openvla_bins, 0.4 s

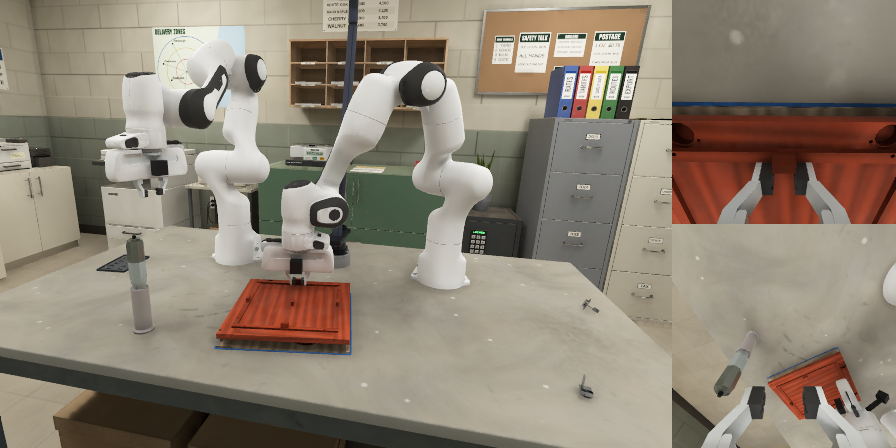R -470 -84 991, -3 97 25, 53 -20 82, 32. L -108 161 1105, -3 94 33, 100 3 -2, 17. Camera 494, 3 -97 -25

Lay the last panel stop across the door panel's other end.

128 128 128 128 128 128 103 128 130 128 128 128 128 0
